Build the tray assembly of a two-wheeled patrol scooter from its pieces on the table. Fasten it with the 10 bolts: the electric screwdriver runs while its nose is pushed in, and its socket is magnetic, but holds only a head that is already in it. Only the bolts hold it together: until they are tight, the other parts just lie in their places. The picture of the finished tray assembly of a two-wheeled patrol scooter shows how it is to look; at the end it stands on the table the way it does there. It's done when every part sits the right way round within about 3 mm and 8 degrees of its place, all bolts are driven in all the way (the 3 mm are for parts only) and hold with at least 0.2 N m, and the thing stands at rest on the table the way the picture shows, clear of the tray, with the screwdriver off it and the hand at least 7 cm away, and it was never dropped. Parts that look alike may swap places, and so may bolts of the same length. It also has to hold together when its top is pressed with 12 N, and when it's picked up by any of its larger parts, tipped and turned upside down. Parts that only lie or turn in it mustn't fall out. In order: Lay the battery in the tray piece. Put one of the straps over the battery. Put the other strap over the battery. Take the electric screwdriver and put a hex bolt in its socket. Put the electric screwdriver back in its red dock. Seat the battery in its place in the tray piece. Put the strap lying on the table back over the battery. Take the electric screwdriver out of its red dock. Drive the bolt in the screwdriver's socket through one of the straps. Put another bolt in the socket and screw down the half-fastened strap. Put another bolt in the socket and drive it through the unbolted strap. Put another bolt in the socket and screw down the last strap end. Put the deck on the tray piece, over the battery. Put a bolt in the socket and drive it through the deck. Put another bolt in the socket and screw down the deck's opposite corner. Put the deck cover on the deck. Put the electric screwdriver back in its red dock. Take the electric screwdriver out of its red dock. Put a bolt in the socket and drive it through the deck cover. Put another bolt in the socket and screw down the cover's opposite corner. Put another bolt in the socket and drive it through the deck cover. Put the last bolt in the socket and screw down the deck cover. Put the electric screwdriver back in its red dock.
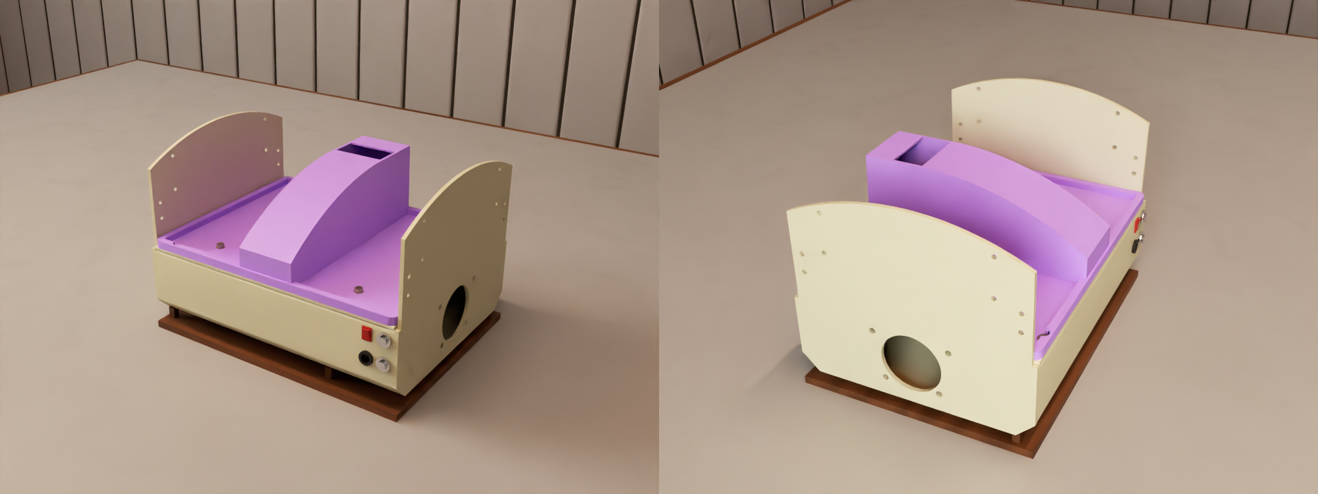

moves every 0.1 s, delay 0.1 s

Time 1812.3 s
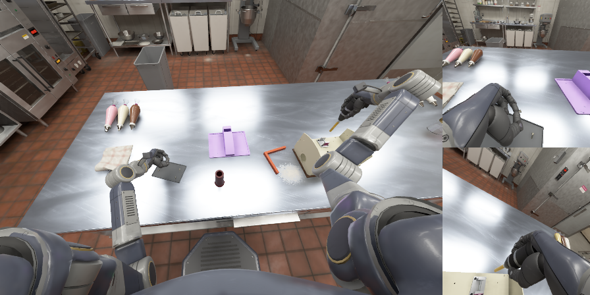C554 R631607374500600507525493596026t514527624i523568625m506569625r490543556l478542551e583603300 L441652344566570527538500407000t518462606i519449608m507456564r490458558l479459552e439636234

R458478495 L533482519511503472500
R457483498500500500500 L535486519510502474500
R456488499 L538489519509502475500
R455492500 L539490518509502476500
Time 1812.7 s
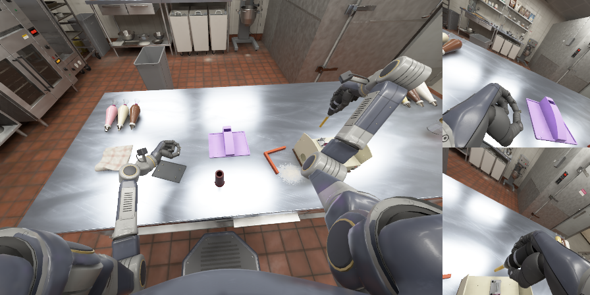C554 R612599373501600508525492596026t514527624i523568625m506569625r490543556l478542551e575606302 L457643353589533531533500406000t518462606i519449608m507456564r490458558l479459552e435635237

R455495501 L538490517508502476500
R453496502 L538491517507502478500
R452496503 L537491516506502480500
R454496503 L533490513505501482500
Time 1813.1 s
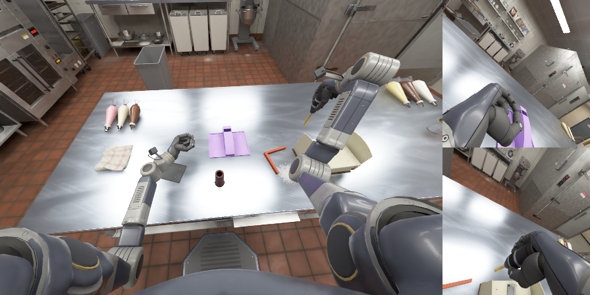C554 R592597374501600507525493596026t514527624i523568625m506569625r490543556l478542551e566609302 L474637362596496529529500404000t518462606i519449608m507456564r490458558l479459552e432634246

R456497502 L525489509504500486500
R455498502 L514488504502500493500
R453498502 L505488500501500498500
R453498500
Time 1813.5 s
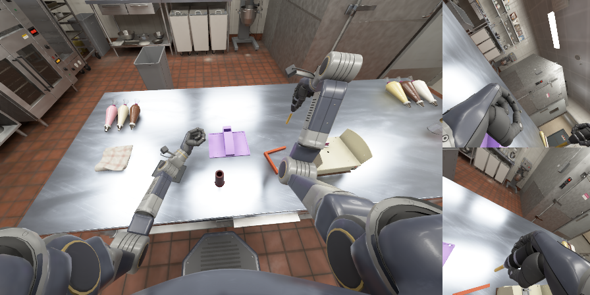C554 R572597375500600507525493596026t514527624i523568625m506569625r490543556l478542551e557610302 L483632365594479527528500404000t518462606i519449608m507456564r490458558l479459552e434634250

R454497499 L500498498
R454497499
R454496500
R454496499
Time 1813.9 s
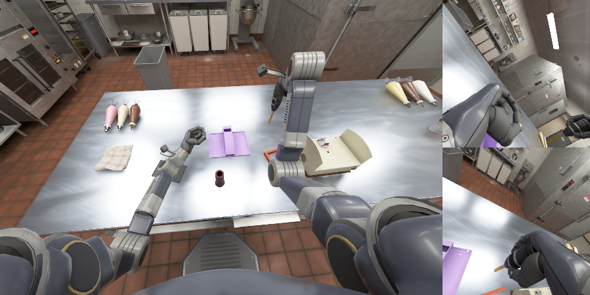C554 R551597375500600507525493596026t514527624i523568625m506569625r490543556l478542551e549610303 L483631365594479527528500404000t518462606i519449608m507456564r490458558l479459552e434634250

R453496497
R454495497
R454495498
R454497496501500499500
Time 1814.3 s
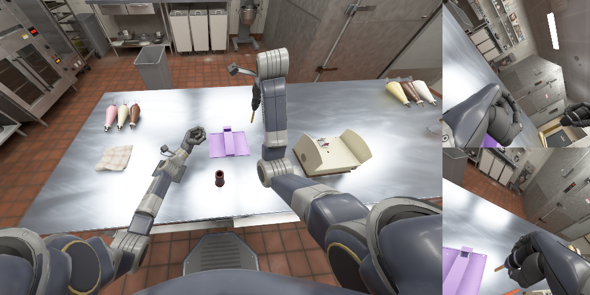C554 R530595375501600507525493596026t514527624i523568625m506569625r490543556l478542551e540608303 L483631365594479527528500404000t518462606i519449608m507456564r490458558l479459552e434634250

R455498493
R456497489
R456496487
R455497486
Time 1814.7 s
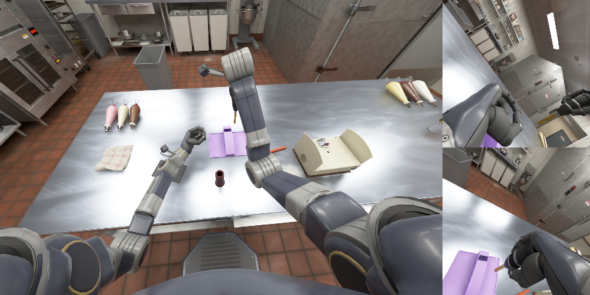C554 R510595372501600508525492596026t514527624i523568625m506569625r490543556l478542551e530605302 L483631365594479527528500404000t518462606i519449608m507456564r490458558l479459552e434634250

R455498485
R456498485
R460497486
R467498488
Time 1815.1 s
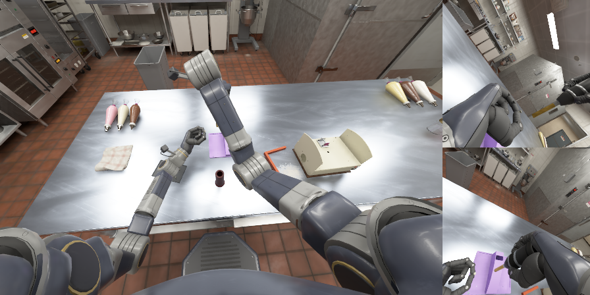C554 R490594366502600508525492596026t514528624i523568625m506569625r490543556l478542551e520602300 L483631365594479527528500404000t518462606i519449608m507456564r490458558l479459552e434634250

R476498491
R489498495
hold
hold
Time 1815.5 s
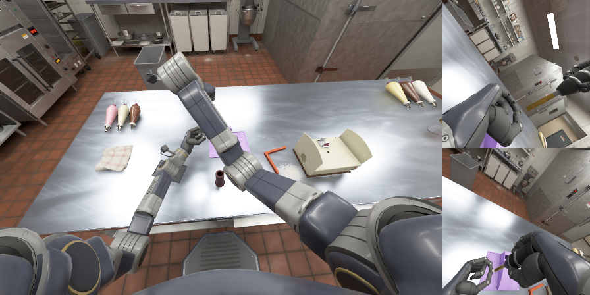C554 R481594363502600508525492596026t514528624i523568625m506569625r490543556l478542551e517600299 L483631365594479527528500404000t518462606i519449608m507456564r490458558l479459552e435634250

hold
R501498498
hold
hold
hold
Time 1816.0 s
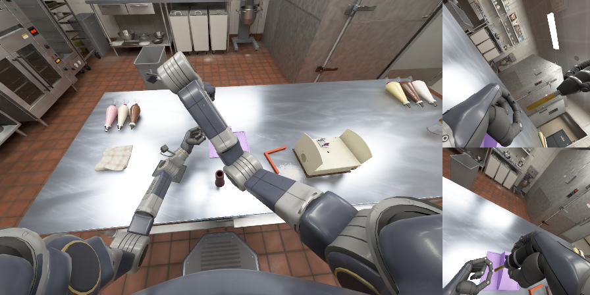C554 R481594363501600508525492596026t514528624i523568625m506569625r490543556l478542551e517601299 L483631365594479527528500404000t518462606i519449608m507456564r490458558l479459552e434634250

Rt505529489
hold
hold
Rt503529489
hold
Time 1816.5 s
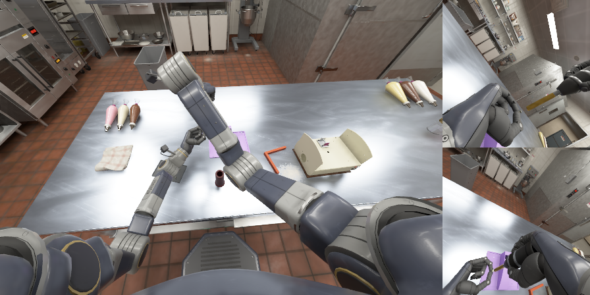C554 R481594363501600508525492596026t515527624i523569625m506569625r490543556l478542551e517601299 L483631365594479527528500404000t518462606i519449608m507456564r490458558l479459552e434634250

hold
hold
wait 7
Rt502529488
hold
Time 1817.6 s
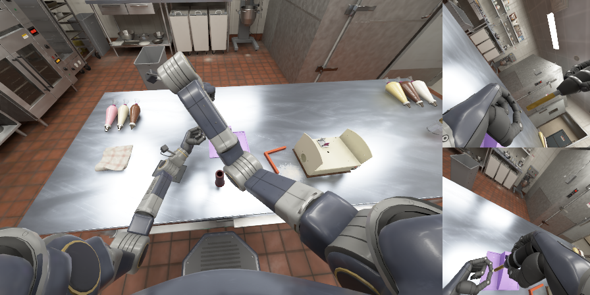C554 R481594363501600508525492596026t515527624i523569625m506569625r490543556l478542551e517601299 L483631365594479527528500404000t518462606i519449608m507456564r490458558l479459552e434634250

hold
Rt503529489
hold
L500498498
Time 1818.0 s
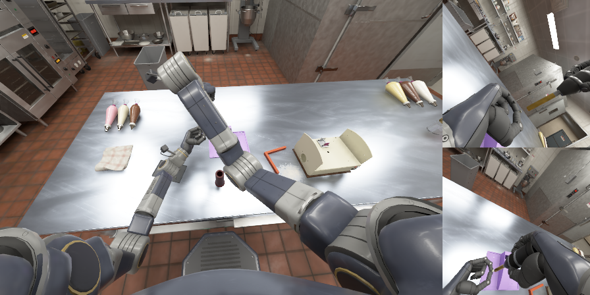C554 R481594363501600508525492596026t514527624i523568625m506569625r490543556l478542551e517601299 L483631365594479527528500404000t518462606i519449608m507456564r490458558l479459552e434634250

L500495498501500498500
L501493497502500497500
L501494497
L501495498
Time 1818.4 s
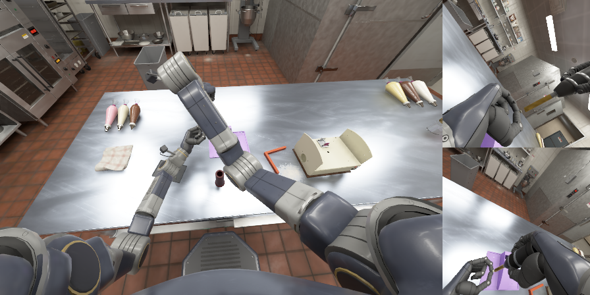C554 R481594363501600508525492596026t514527624i523568625m506569625r490543556l478542551e517601299 L483629365593476527528501404000t518462606i519449608m507456564r490458558l479459552e435634249

L500496499
L500495499t500497498
L501494498
L501495498
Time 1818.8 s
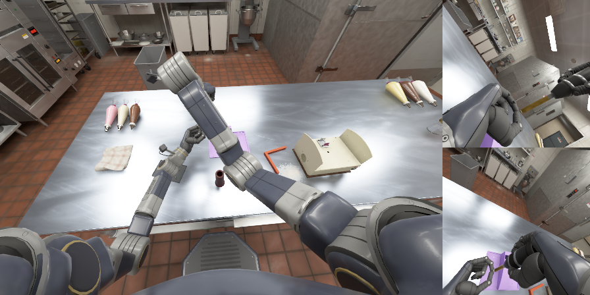C554 R481594363501600508525492596026t514527624i523568625m506569625r490543556l478542551e517601299 L483627365593476527528501404000t518462606i519449608m507456564r490458558l479459552e435634249

L501495499
L501495500
L501495499
L501495499
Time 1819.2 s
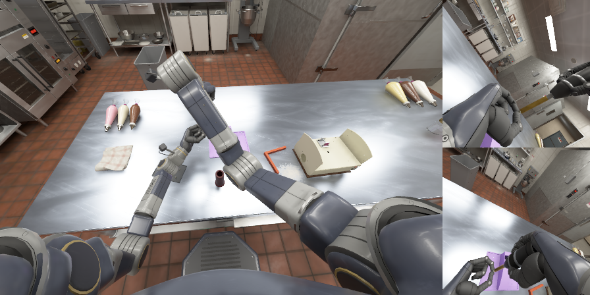C554 R481593363501600508525492596026t514527624i523568625m506569625r490543556l478542551e517600299 L483626365593476527528501404000t517462606i519449608m507456564r490458558l479459552e435634249

hold
L501497499
L501500498
L502503498
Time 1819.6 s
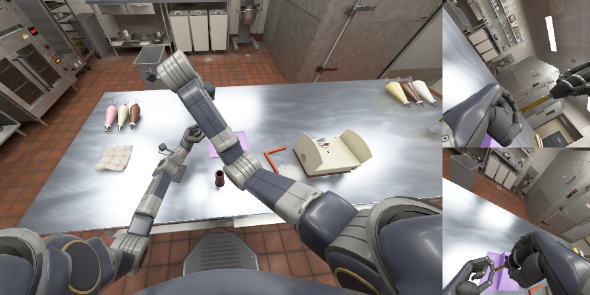C554 R481593363501600508525492596026t514527624i523568625m506569625r490543556l478542551e517600299 L483626365593476527528501404000t517462606i519449608m507456564r490458558l479459552e435634249

L502506499
Rt504529489 L501507499
L500505499
hold
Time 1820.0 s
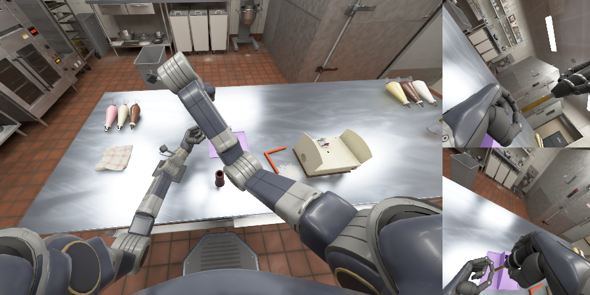C554 R481594363501600508525492596026t514527624i523568625m506569625r490543556l478542551e517601299 L483628365593476527528501404000t517462606i519449608m507456564r490458558l479459552e435634249

hold
hold
hold
hold
hold
L501499499
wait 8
L501499500
L501498500
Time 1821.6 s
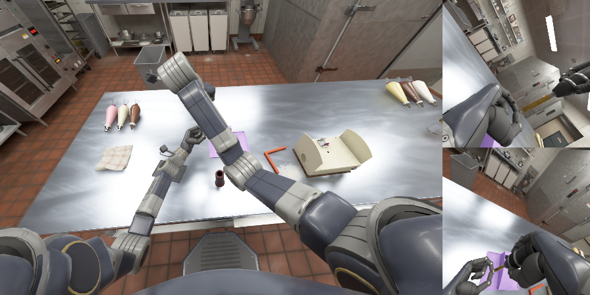C554 R481594363501600508525492596026t514527624i523568625m506569625r490543556l478542551e517601299 L483628365593476527528501404000t517462606i519449608m507456564r490458558l479459552e435634250

L501497499
hold
hold
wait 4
Lt501495498i501504498
